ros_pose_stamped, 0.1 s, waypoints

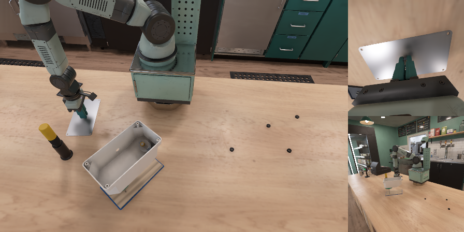R 162 -364 14, 0 0 -100, 99 12 0, 8. Camera 726 97 756, -62 -5 -78, -8 100 1
pose: {position: {x: 0.1622, y: -0.3635, z: 0.0140}, orientation: {x: -0.663, y: -0.748, z: 0.000, w: 0.001}}
gripper: {position: 0.0076}

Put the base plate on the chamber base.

pose: {position: {x: 0.1622, y: -0.3635, z: 0.0240}, orientation: {x: -0.668, y: -0.744, z: 0.001, w: 0.002}}
gripper: {position: 0.0000}
